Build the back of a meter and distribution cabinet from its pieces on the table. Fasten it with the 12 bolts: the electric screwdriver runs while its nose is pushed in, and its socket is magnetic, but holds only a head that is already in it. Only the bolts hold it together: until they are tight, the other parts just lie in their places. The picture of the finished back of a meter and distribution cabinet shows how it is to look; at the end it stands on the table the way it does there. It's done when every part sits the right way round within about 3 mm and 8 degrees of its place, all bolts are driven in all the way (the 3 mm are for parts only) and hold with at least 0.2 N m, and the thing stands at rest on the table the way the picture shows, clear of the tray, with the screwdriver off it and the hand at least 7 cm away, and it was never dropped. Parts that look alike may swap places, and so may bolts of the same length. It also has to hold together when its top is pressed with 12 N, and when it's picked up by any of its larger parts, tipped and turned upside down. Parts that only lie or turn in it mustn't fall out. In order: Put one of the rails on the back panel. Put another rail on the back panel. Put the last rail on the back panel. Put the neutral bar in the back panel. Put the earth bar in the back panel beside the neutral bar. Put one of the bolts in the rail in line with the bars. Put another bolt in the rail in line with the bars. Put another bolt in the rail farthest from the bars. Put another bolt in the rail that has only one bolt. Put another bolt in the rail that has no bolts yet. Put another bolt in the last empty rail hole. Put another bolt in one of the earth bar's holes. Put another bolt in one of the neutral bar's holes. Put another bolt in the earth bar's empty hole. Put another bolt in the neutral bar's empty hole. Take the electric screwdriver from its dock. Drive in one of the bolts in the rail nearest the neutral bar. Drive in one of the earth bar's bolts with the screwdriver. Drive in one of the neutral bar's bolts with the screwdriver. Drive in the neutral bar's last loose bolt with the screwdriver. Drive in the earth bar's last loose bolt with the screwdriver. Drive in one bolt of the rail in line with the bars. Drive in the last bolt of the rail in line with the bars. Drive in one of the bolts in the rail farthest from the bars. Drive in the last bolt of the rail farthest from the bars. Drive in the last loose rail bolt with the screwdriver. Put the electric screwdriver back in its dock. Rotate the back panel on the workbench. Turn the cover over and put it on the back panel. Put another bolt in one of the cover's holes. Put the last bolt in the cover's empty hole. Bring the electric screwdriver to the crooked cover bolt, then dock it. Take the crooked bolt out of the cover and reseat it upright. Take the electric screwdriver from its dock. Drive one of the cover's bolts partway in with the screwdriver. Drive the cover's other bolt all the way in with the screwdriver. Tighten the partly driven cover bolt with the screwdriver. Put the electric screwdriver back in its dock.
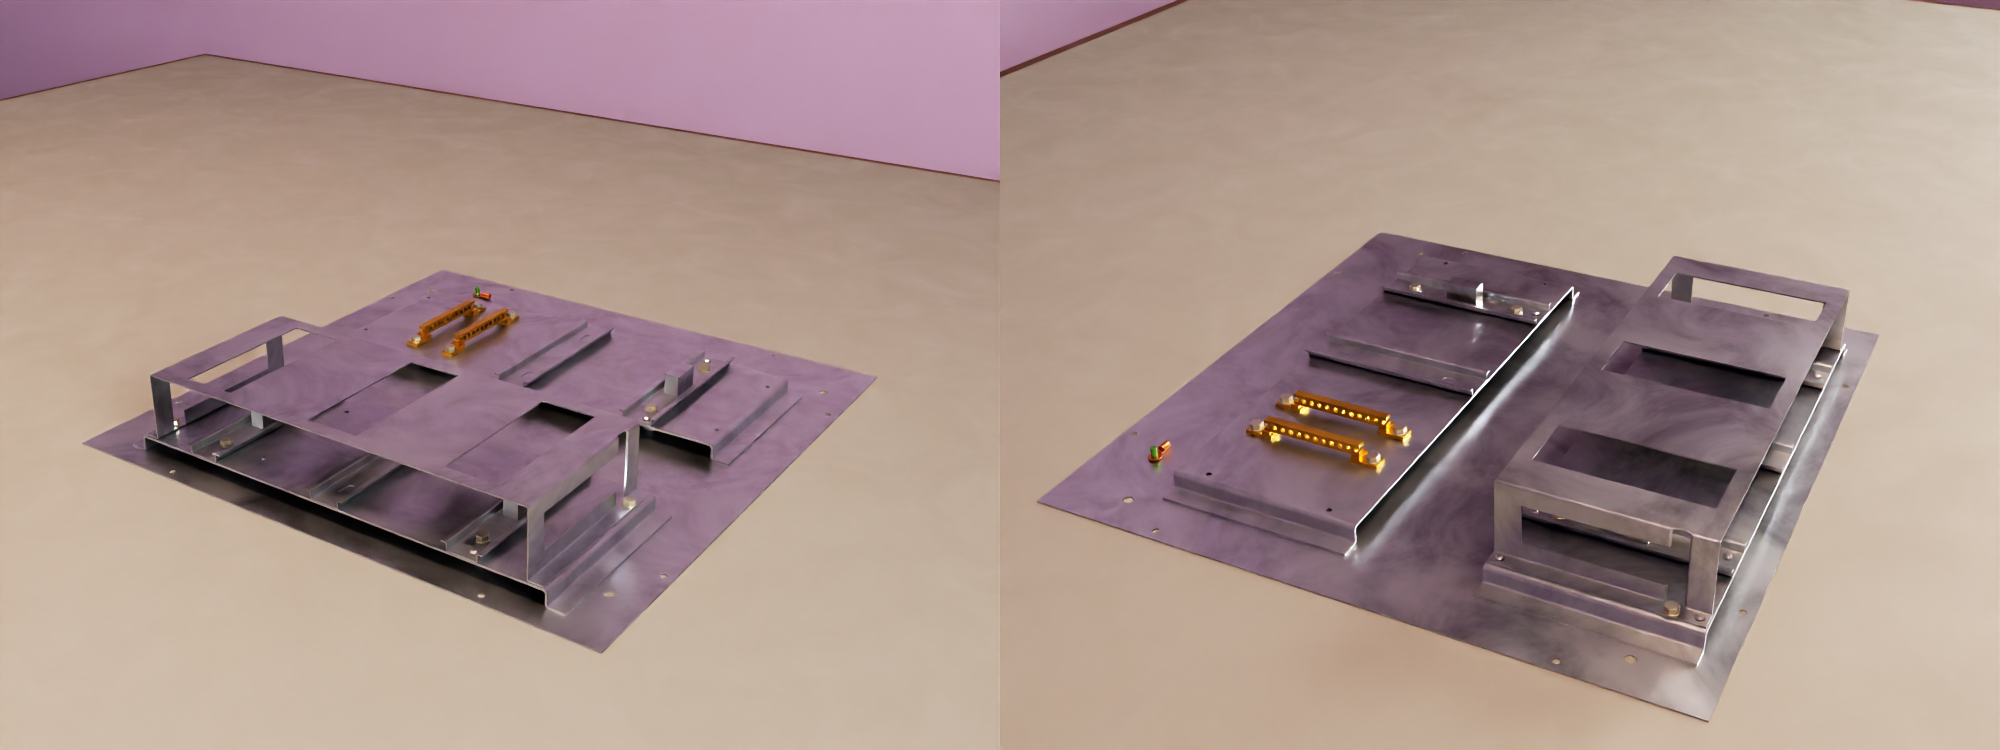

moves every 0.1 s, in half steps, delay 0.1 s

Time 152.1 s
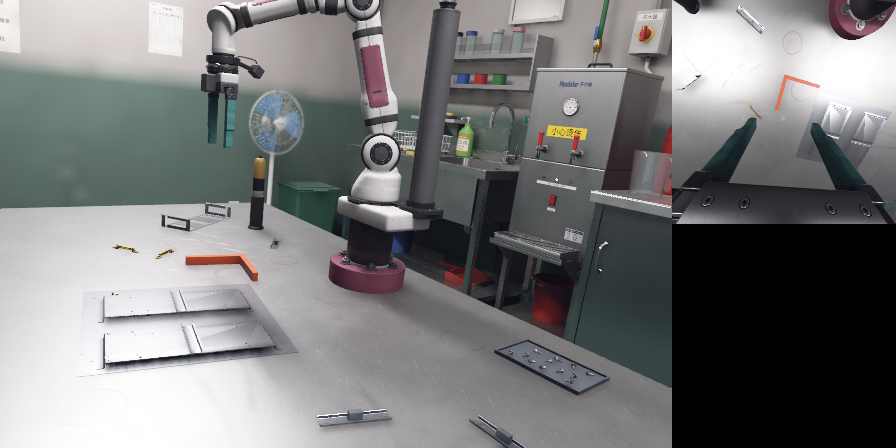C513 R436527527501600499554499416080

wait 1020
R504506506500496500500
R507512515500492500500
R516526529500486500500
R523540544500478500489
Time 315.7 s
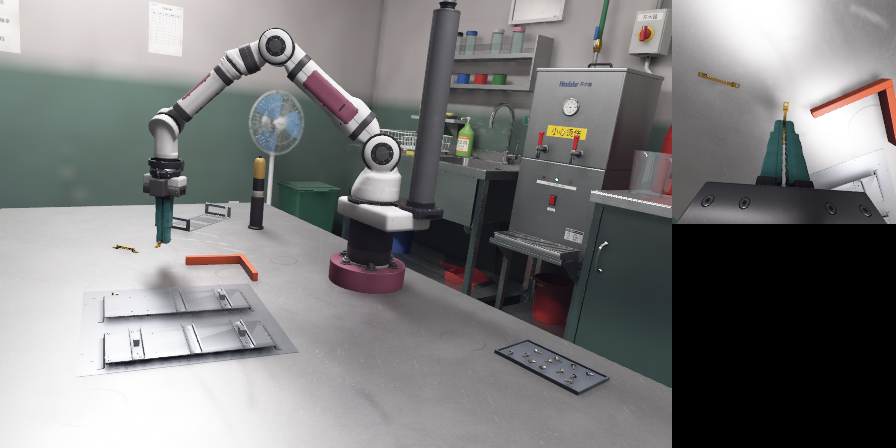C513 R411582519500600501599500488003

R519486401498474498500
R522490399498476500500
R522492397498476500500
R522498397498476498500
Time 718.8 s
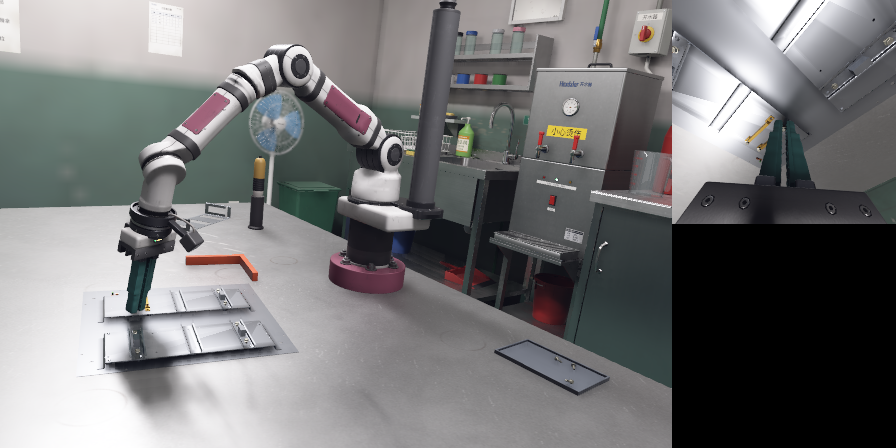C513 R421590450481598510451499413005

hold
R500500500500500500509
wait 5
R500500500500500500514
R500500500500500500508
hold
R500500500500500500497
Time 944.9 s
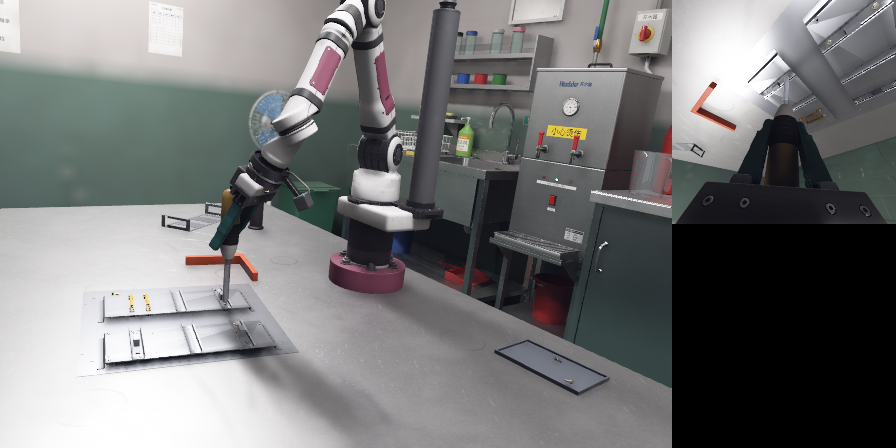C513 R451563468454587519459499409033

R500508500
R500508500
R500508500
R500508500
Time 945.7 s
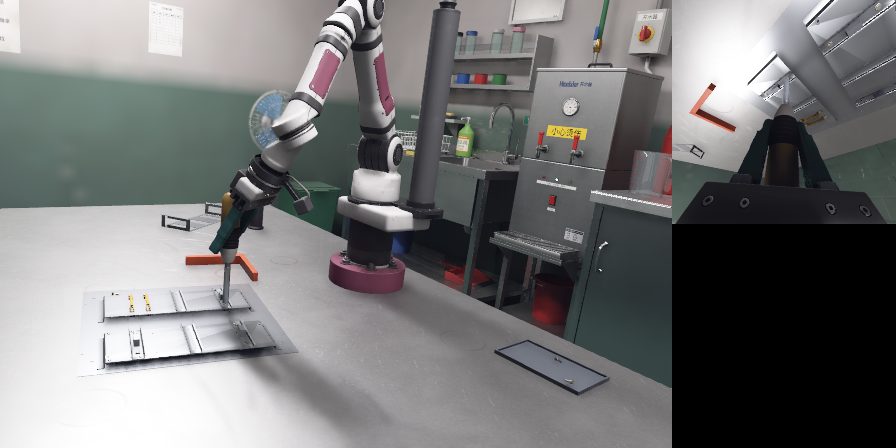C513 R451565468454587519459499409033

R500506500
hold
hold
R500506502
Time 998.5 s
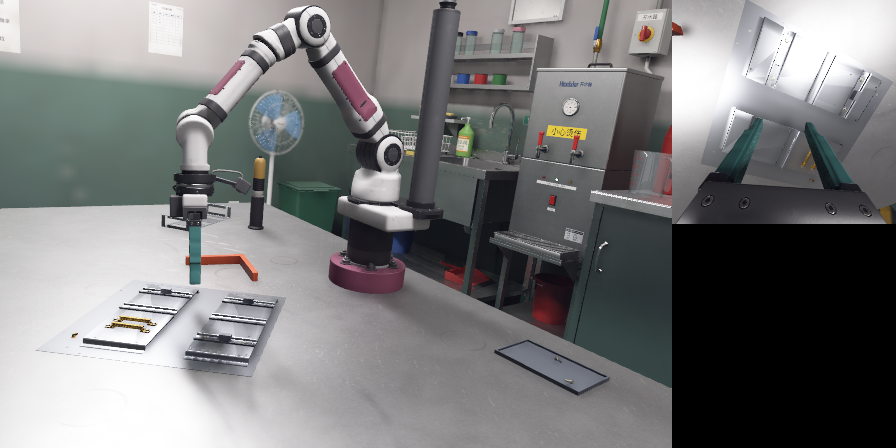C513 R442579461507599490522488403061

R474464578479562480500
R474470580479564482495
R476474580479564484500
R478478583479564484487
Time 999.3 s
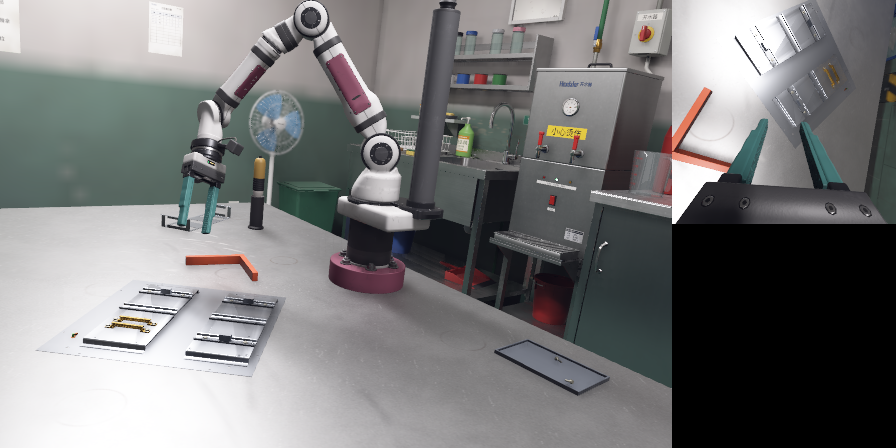C513 R431566499497586448428462441046

R467490588479566490500
R463492588480566493495
R465494588480568493500
R467494592478568494495
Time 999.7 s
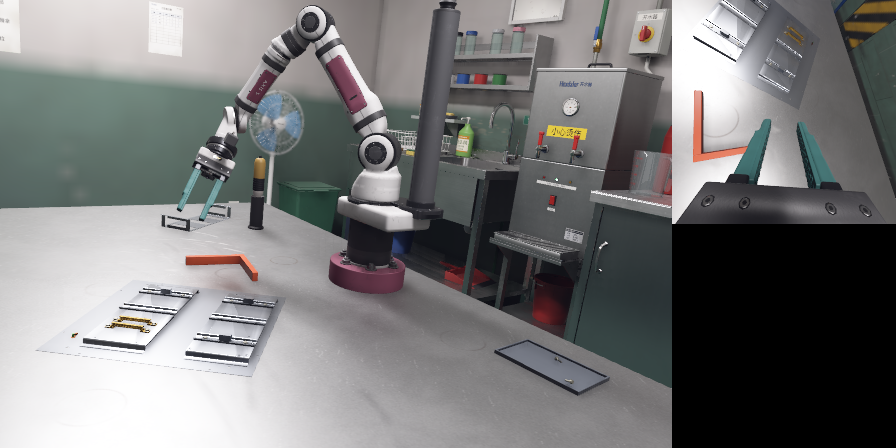C513 R425564519475577441408462490037

R467496592480568495500
R465500592480570495497
R467504592480570497500
R471506594480570499500
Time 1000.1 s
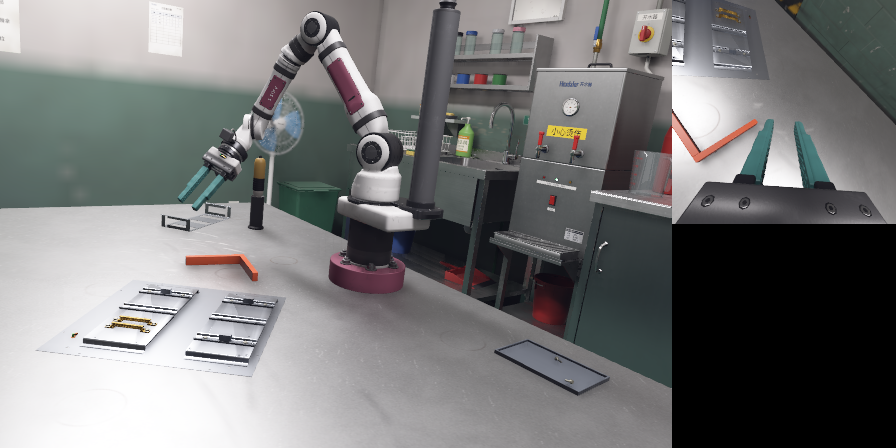C513 R418563538449569448415469542029

R471510596482570499500
R471516598482570499500
R470518602482570499500
R470518602482572499503
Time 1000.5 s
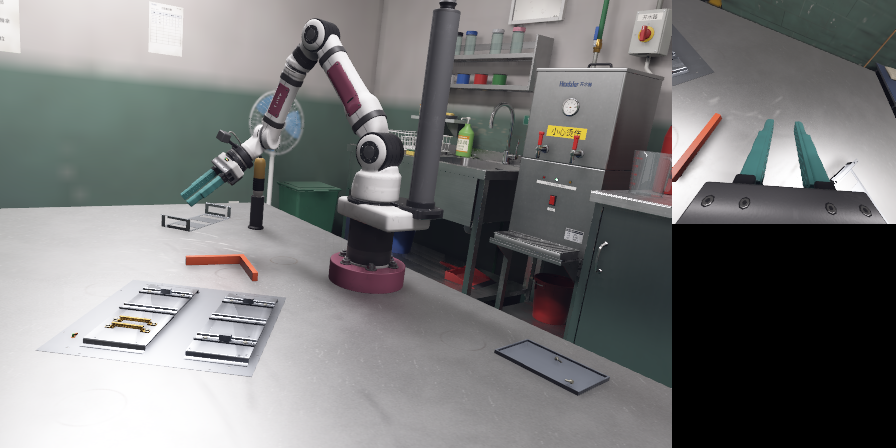C513 R413565556431564467442478578029

R471520600482572501500
R473526598482572501496
R475530596484570501500
R477534593486566501500
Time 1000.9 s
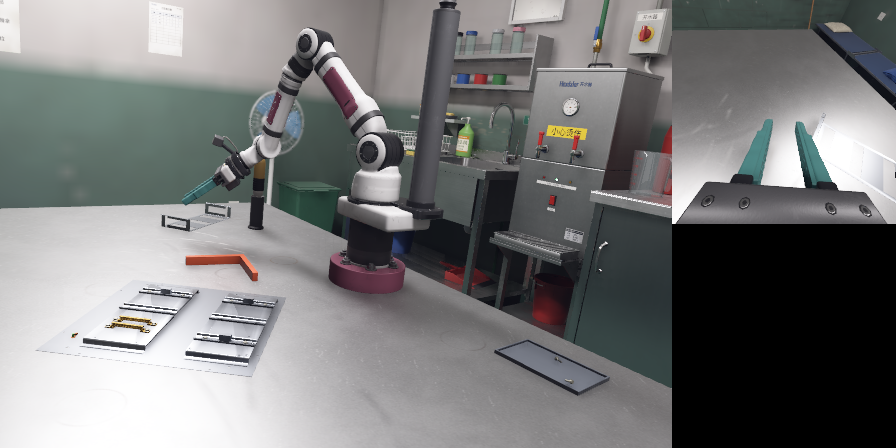C513 R406571580421561500496494600032

R480538577488556501500
R486538557492544501500
R491532535496528502500
R495524514498514500500
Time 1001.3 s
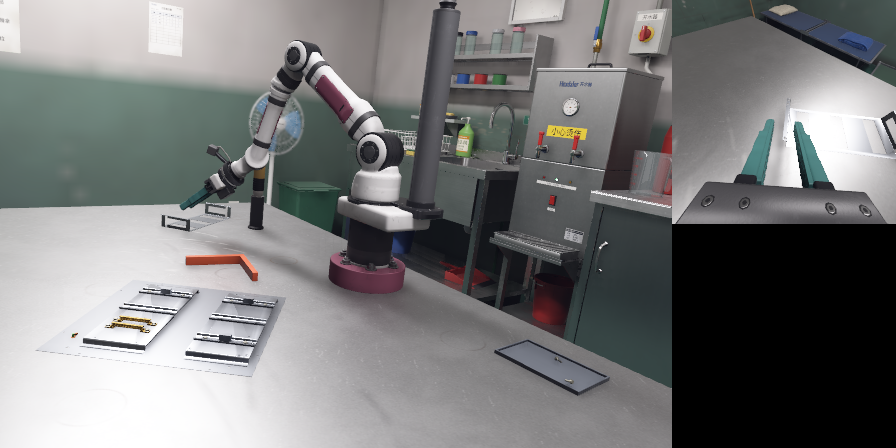C513 R403579595425562523532502595028

R498516504
R500510502
hold
hold
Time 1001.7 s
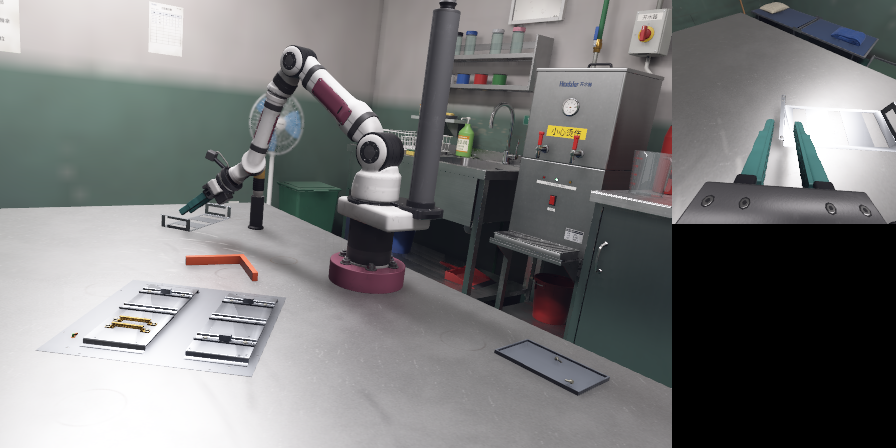C513 R402582596426562526535503594028

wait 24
R500502500
R500508500
R500516500502498500500
R500528500
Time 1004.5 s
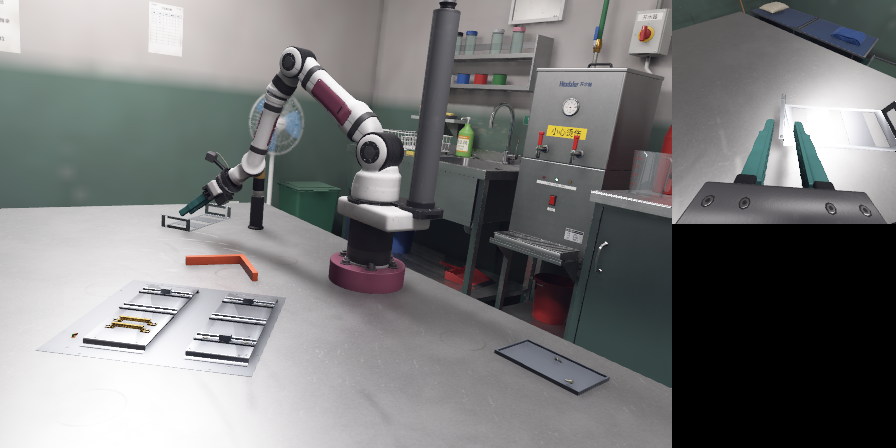C513 R402583596426562526535502594028

R500536502502498502500
R500536502502498502500
R502532500
R500522500
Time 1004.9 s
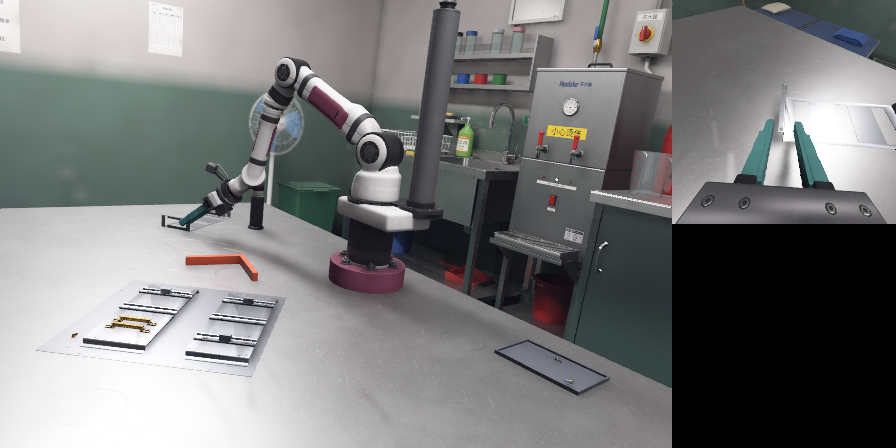C513 R402590596425561526533501594028

R500514500
R500508500
hold
hold
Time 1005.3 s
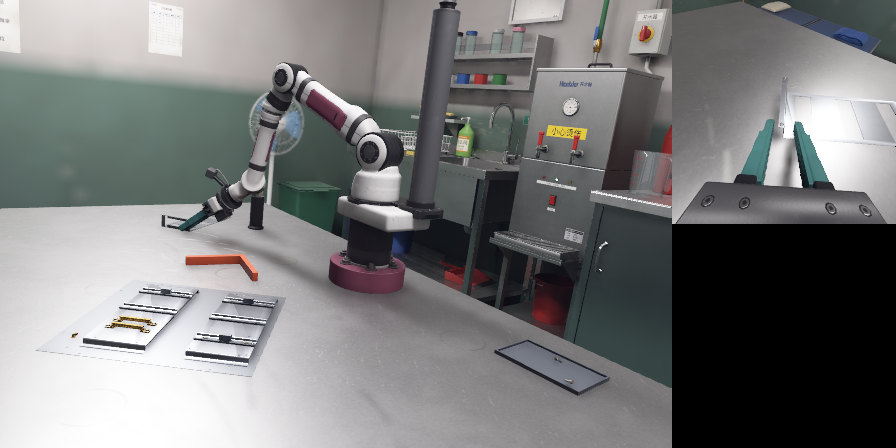C513 R402593596425561526533501594028

R500500500500500500472
hold
hold
hold
hold
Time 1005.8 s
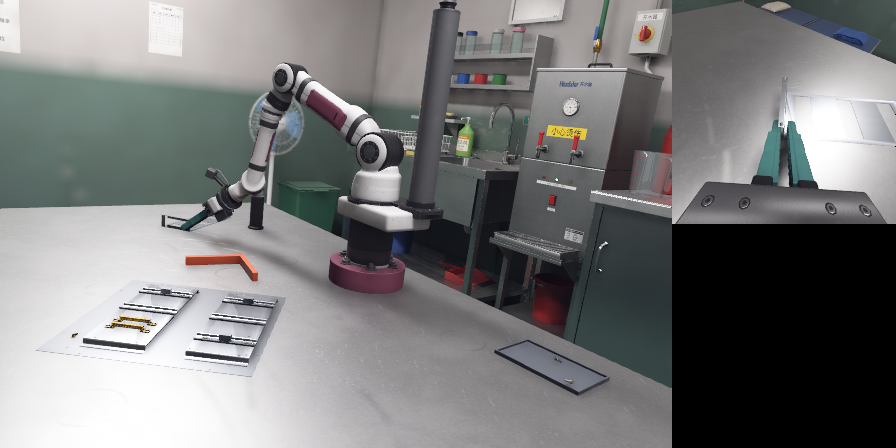C513 R402593596425561526533501594002

hold
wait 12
R500496500
R500490498
R500478498500500500500
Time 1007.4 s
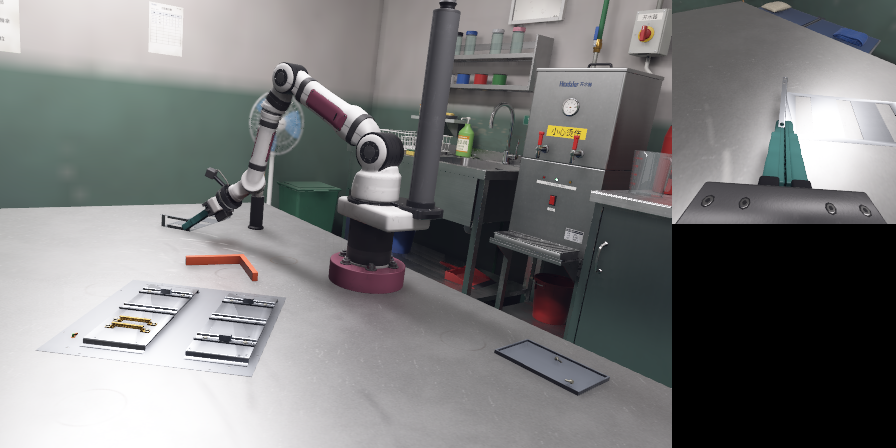C513 R402593596425561526533501594000

R500464500
R500450496500496500500
R505440488498490502500
R508432479498482506500
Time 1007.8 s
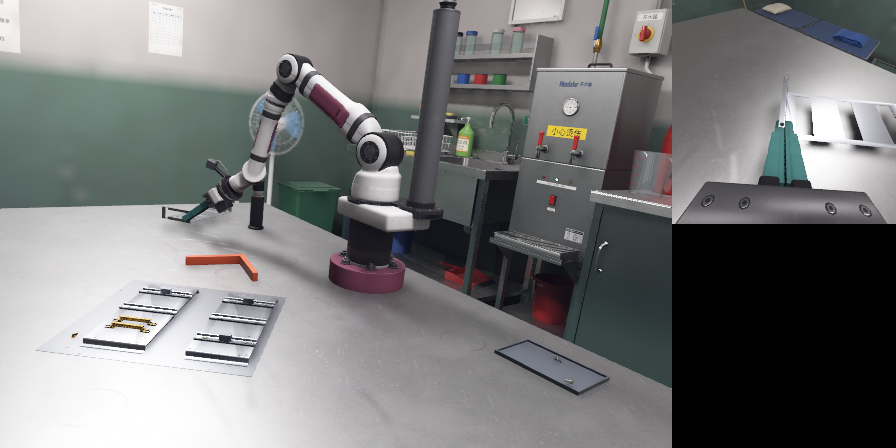C513 R403585596425561525532502595000

R508430467496472506500
R511428459491466507500
R513430455489462507500
R516434449490458503500
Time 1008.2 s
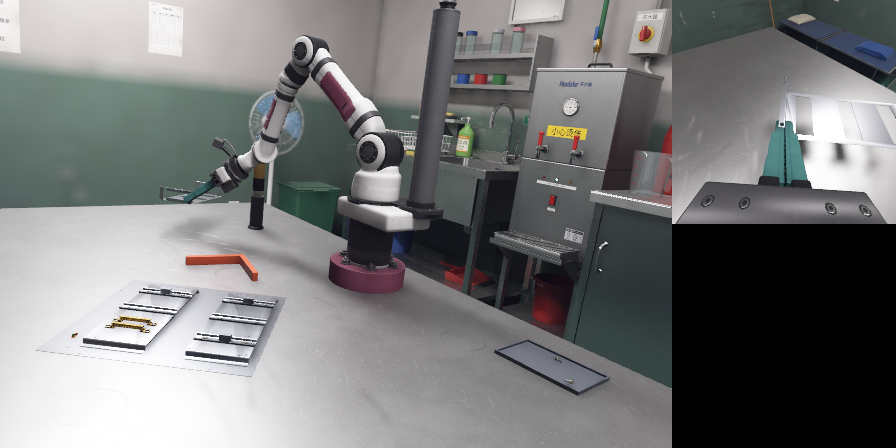C513 R405570589419559507514507599000

R516440445488456501500
R516446445488456499500
R516454447488458497500
R518458449488458495500
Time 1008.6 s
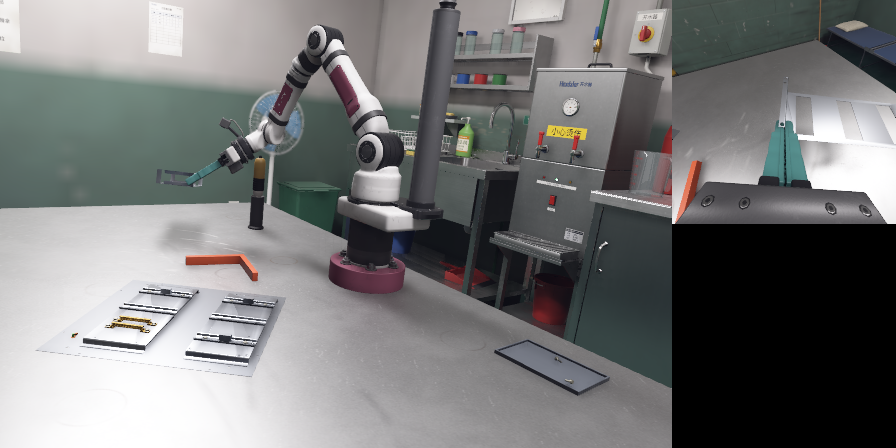C513 R408557577421557477483516597000

R520460447490458493500
R522464449491458489500
R522468451493458487500
R524474450495460486500
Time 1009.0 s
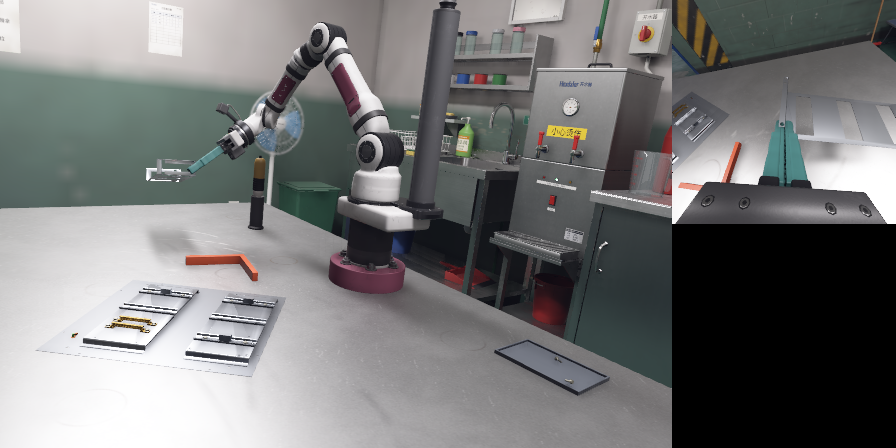C513 R413548566437559450455525586000

R526478448495462484500
R526480450497460482500
R527480454501460482500
R527482456503462482500
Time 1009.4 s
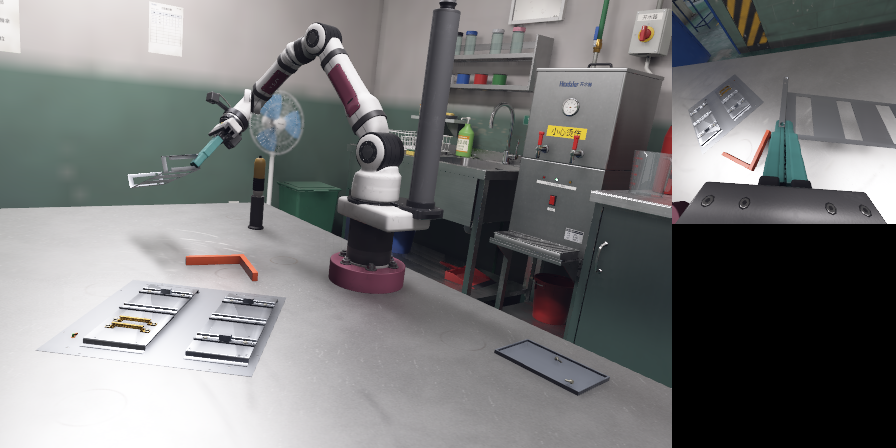C513 R418543555462564433436535569000

R527484458505464480500
R525488458508464479500
R523492460512464479500
R523496460516464479500
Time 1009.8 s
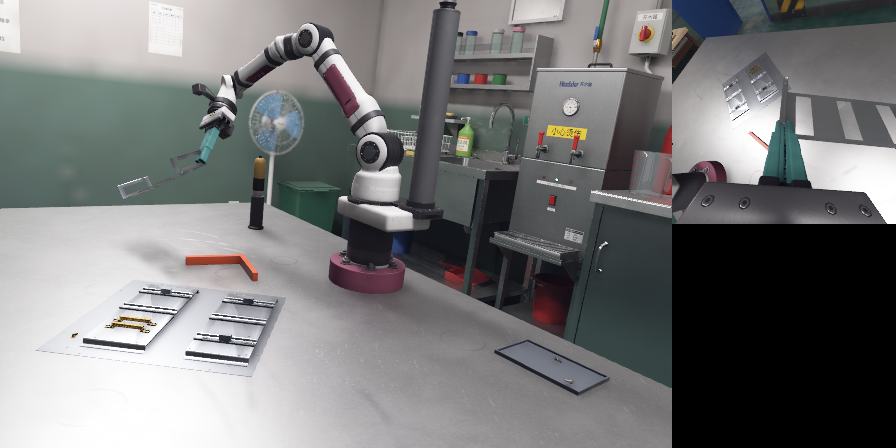C513 R424540547492571430426543552000

R525500462517466481500
R525502464519468481500
R523502464523470484500
R521504463525470486500
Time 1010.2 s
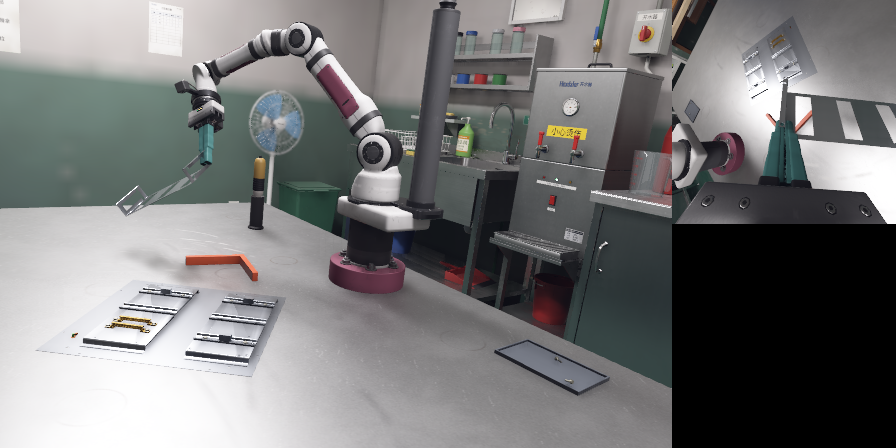C513 R430539539521579442422549538000

R521506465527472486500
R521510465531474488500
R521514463533474492500
R519518465532474496500
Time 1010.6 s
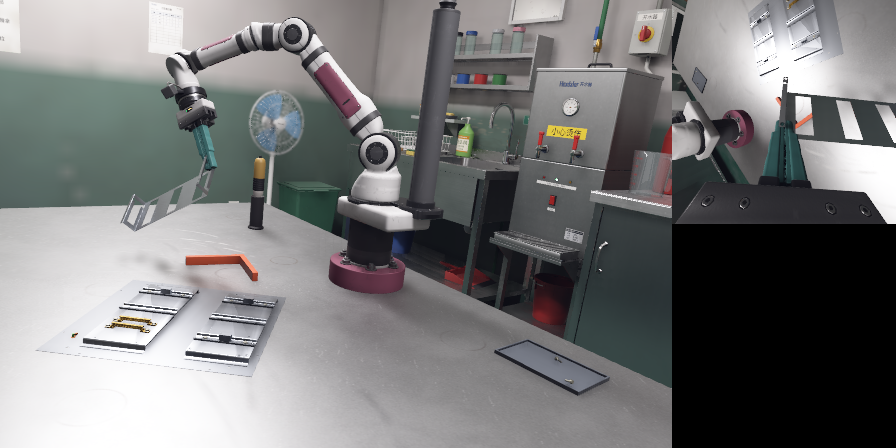C513 R434540532538585463420550532000

R516518467534476501500
R514520469536478503500
R514522471536478505500
R514524469535478509500
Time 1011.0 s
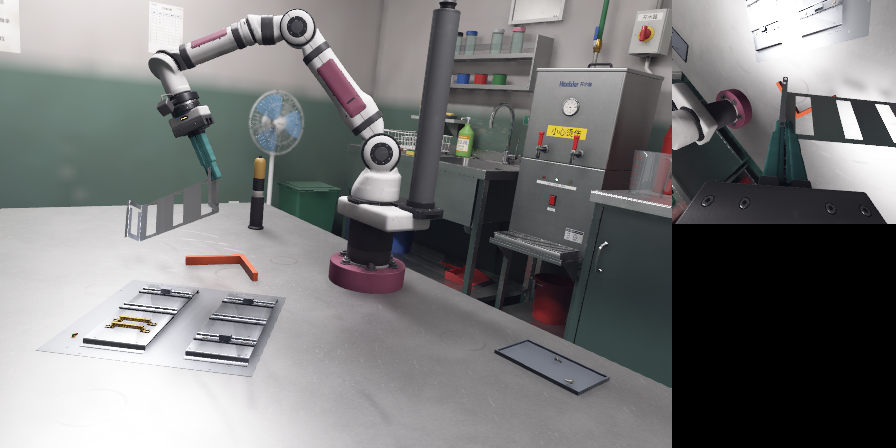C513 R438545524544590499415543529000

R515526465535478513500
R512530467535480517500
R508534469533482518500
R506538468531482520500
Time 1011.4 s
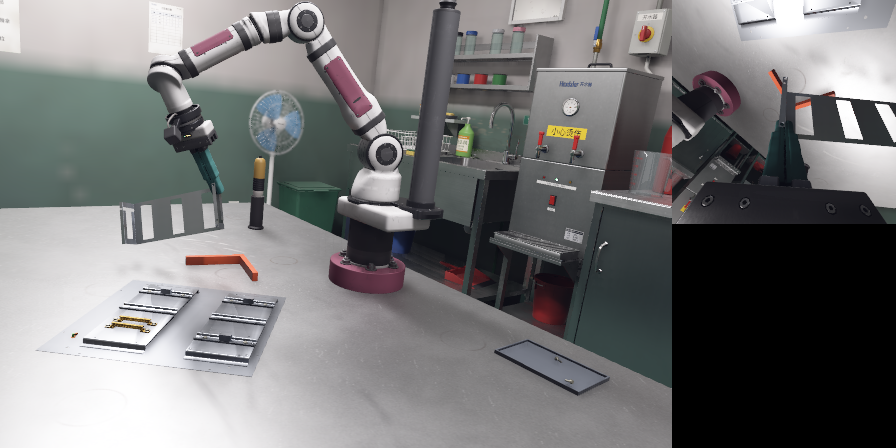C513 R441549518536589527408530525000

R507546466528482522500
R507552466524484522500
R506552472519488519500
R505544482511492515500
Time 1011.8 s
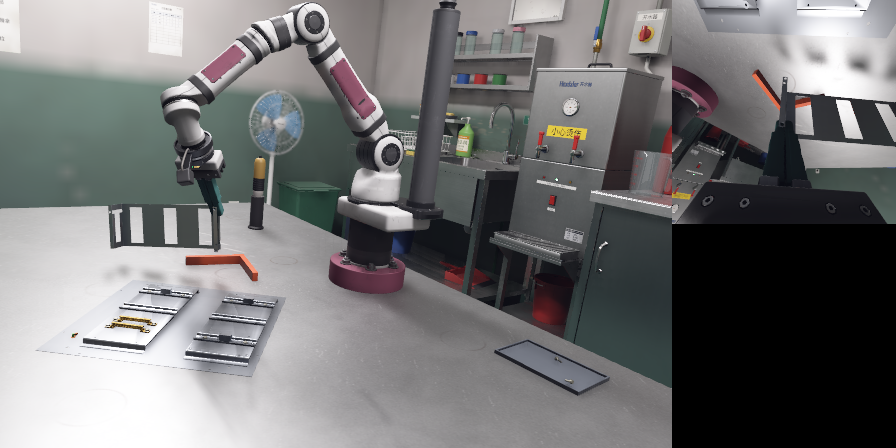C513 R442560511515582555401507516000

R503532490505496508500
R502520494502498504500
R500512498
hold
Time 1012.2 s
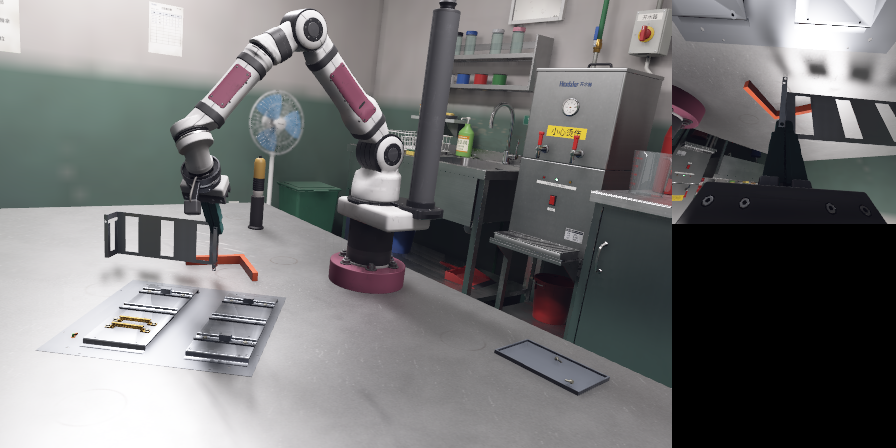C513 R443567508506579561401499512000

hold
hold
hold
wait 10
R500502500
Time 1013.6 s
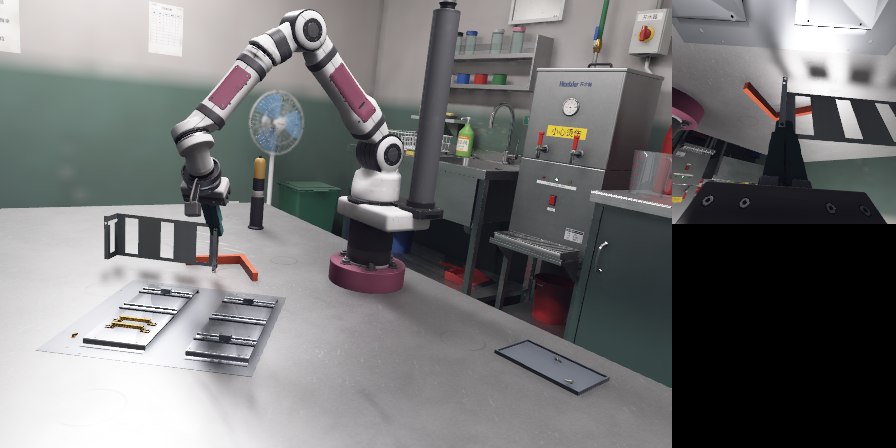C513 R443568508506580560401499511000

R500504500
R498508500
R498512502502500502500
R500514502
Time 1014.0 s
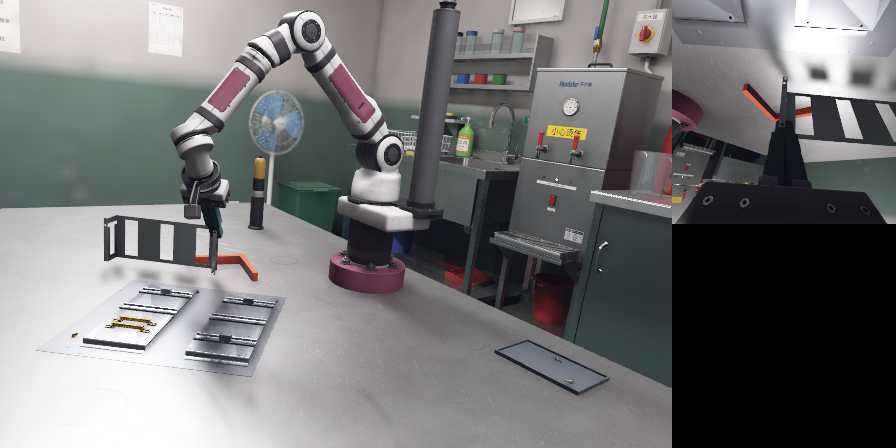C513 R443570508506580560401499511000

R500514502
R498512500
R498510500
R500506500
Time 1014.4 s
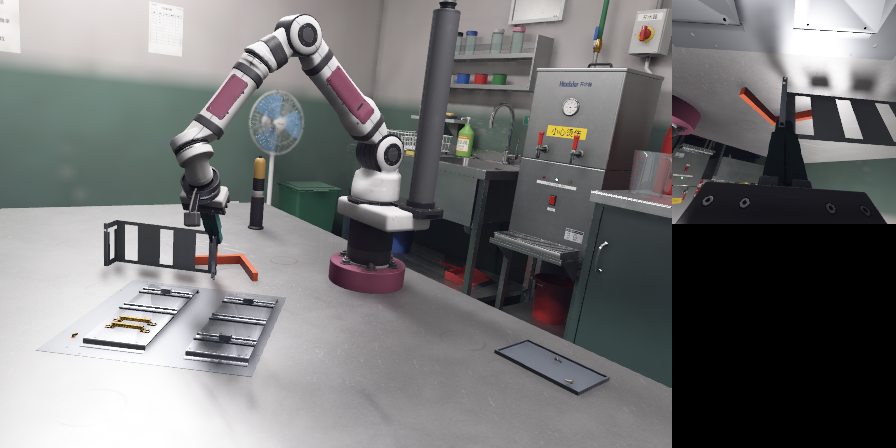C513 R443573508506579561401498511000

R500504500
R500504500
hold
hold
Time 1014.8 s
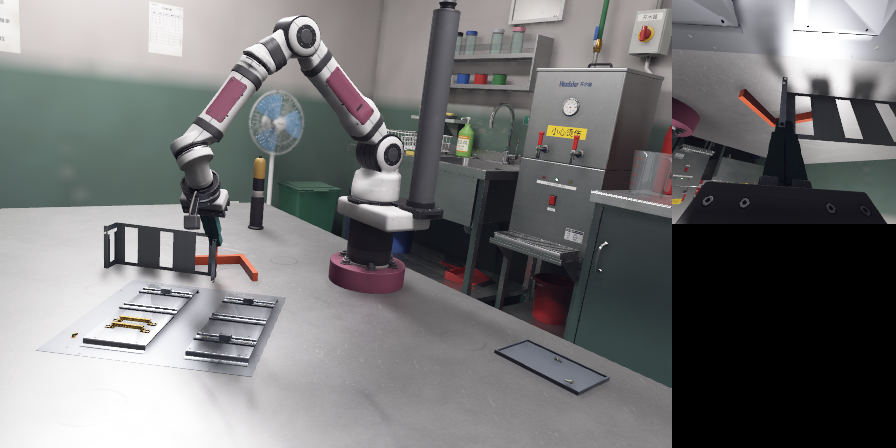C513 R443574508506579561401498511000

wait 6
R500500500500500500530
hold
hold
hold
hold
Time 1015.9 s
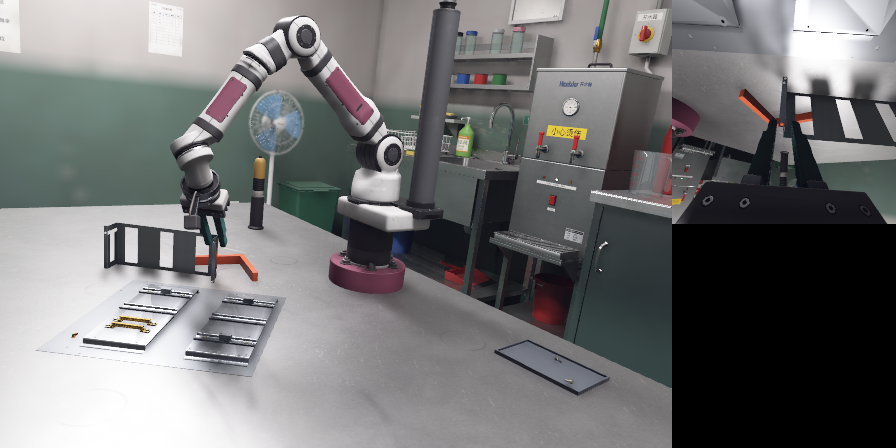C513 R443574508506579561401498511027

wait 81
R500498500
R500492496
R500484494
R501474490
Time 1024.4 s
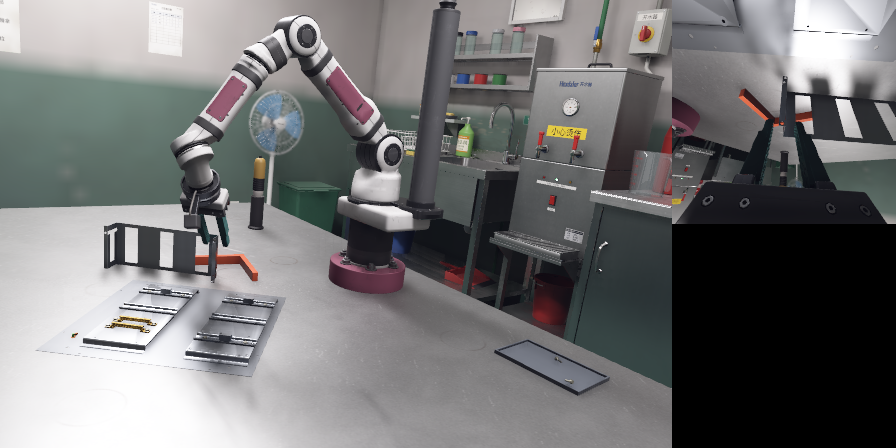C513 R443573508505579561401498511030

R499462486
R497452484498500500500
R493448485494500502500
R482444493484500503500
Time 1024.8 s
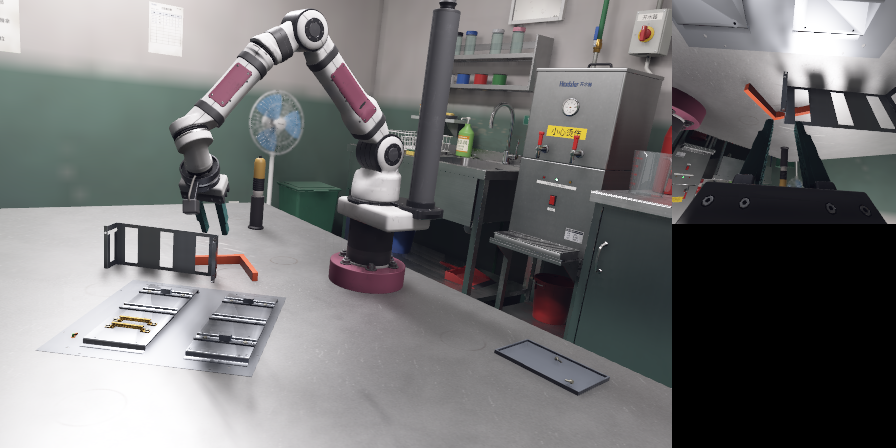C513 R443565505505580560401498511030

R470444504472500502507
R456450519460500503500
R448462528450500504520
R441480534441500506500
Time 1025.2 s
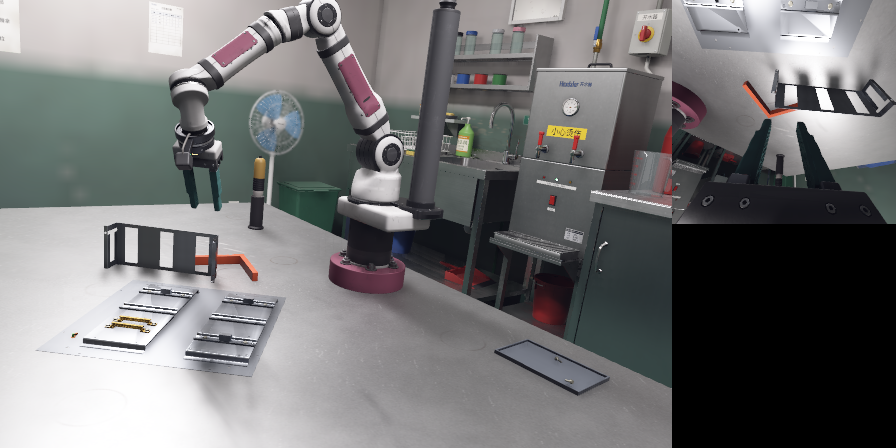C513 R436554506503591542401498511037

R439496536437500507512
R437514535437500507500
R437530533439500508505
R438544531443502508500
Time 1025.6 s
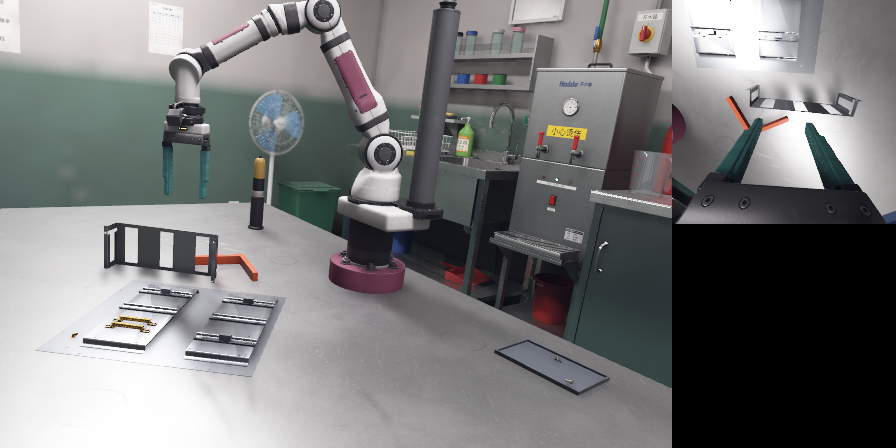C513 R425552512500600502401500512062

R442556528447502508500
R452568521455500507500
R465572513464500505500
R473564506472500504500
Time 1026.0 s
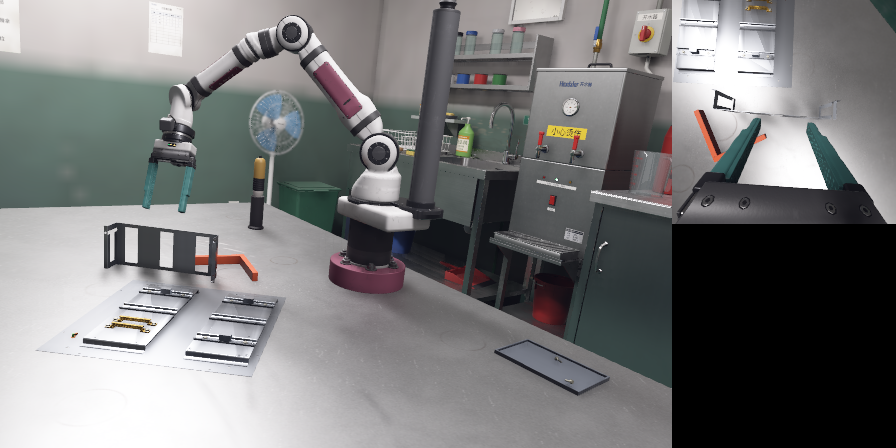C513 R411565519495590458401501512067

R480552501482502503504
R488536495492502501500
R497522492
R501510492500500500497
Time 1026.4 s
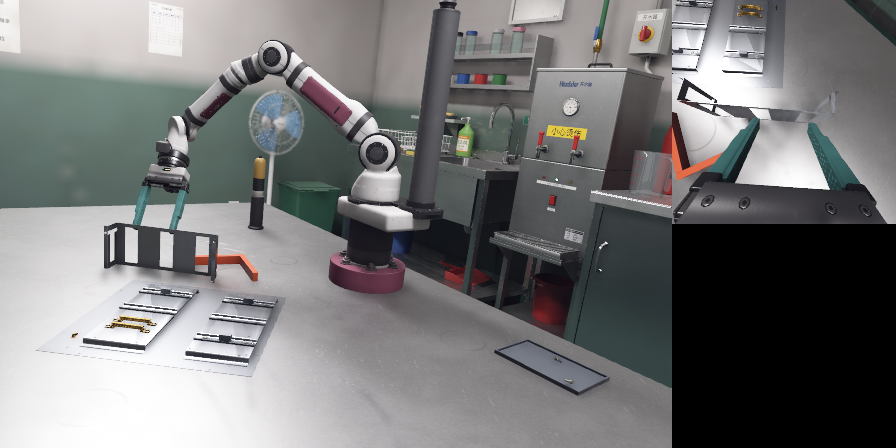C513 R406576519493583444401501513071

R500504494
hold
hold
hold
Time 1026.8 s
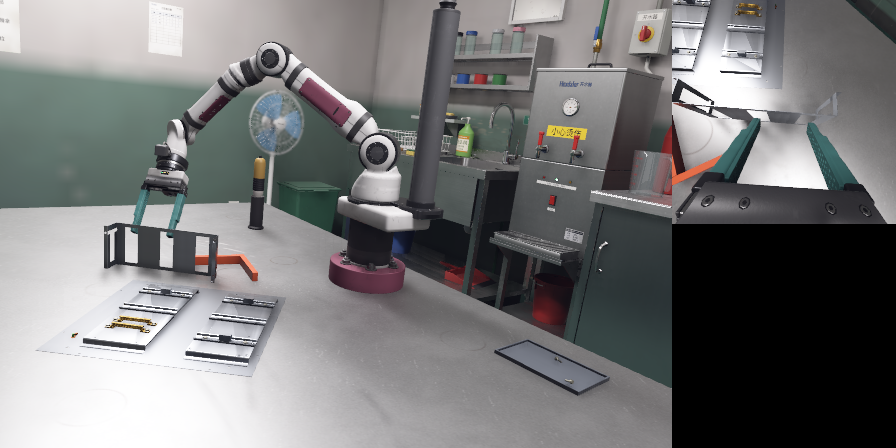C513 R406578518493583444401501513068

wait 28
R500504498
R500510494
R501516490
R499524486
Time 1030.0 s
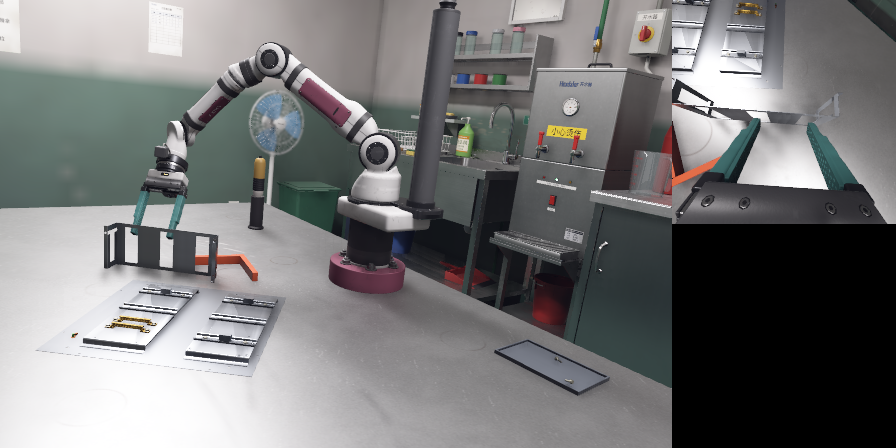C513 R406579517494583444401501513068

R499528482
R499528482498500502500
R499522486
R499514492500500500500
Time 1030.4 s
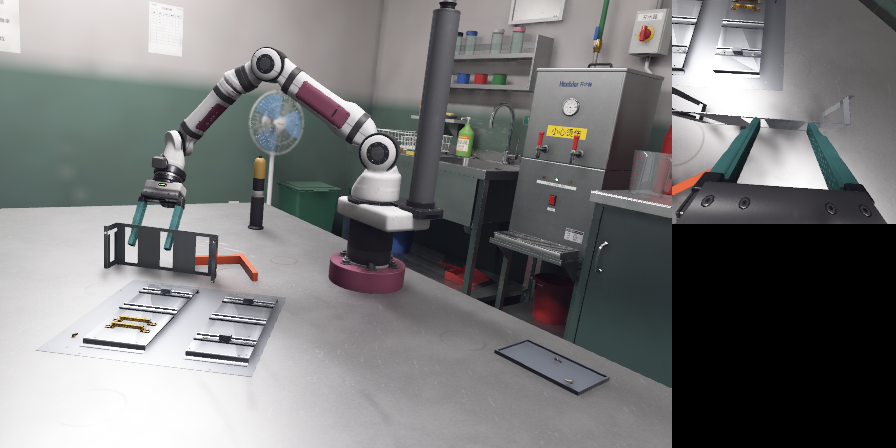C513 R406584514493583444401501513068

R498508496
hold
R500500498
R500500500500500500460
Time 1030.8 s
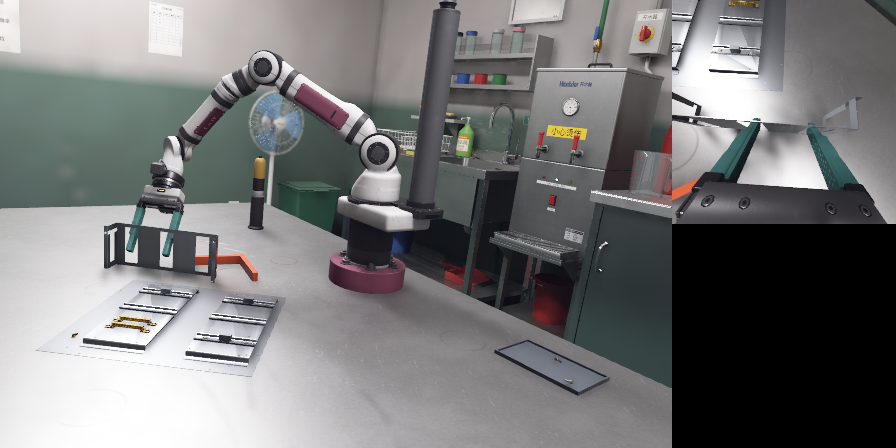C513 R406586513493583444401501513068

R500500500500500500460
R500500500500500500460
R500500500500500500460
R500500500500500500460
